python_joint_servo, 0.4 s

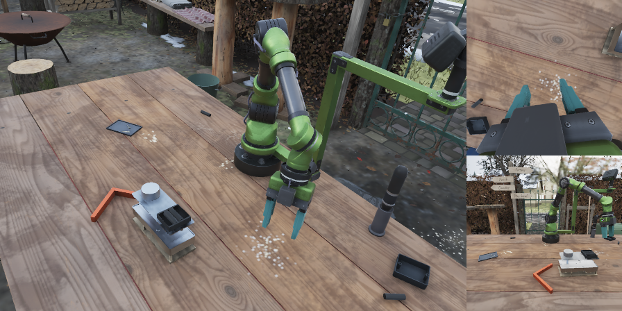R joints -37 22 26 101 -39 58 32, 266 373 147, 22 10 -97, 45 -90 0, 61. Camera 760 763 756, -53 -63 -56, -79 60 7
arm.servo_j([-0.652, 0.389, 0.448, 1.762, -0.676, 1.006, 0.563])
arm.gripper.move(0.061)

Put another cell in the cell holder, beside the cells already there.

arm.servo_j([-0.873, 0.475, 0.447, 1.697, -0.804, 0.962, 0.755])
